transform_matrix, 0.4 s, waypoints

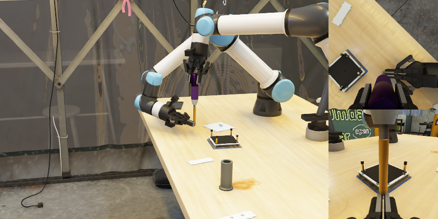R 547 -136 64, -70 69 -19, 71 71 0, 2. L 530 -118 270, 19 19 -96, 71 -71 0, 32. Camera 979 1712 656, -16 -95 -27, -99 17 -1
right matrix: -0.137 0.706 -0.695 0.547 0.134 0.709 0.693 -0.136 0.982 0.002 -0.191 0.064; gripper: 0.002
left matrix: 0.681 0.708 0.189 0.530 0.680 -0.706 0.195 -0.118 0.271 -0.004 -0.962 0.270; gripper: 0.032

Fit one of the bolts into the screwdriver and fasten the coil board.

right matrix: -0.137 0.708 -0.692 0.547 0.141 0.706 0.694 -0.136 0.981 -0.002 -0.197 0.064; gripper: 0.016
left matrix: 0.682 0.705 0.194 0.530 0.678 -0.709 0.194 -0.118 0.274 -0.001 -0.962 0.271; gripper: 0.000
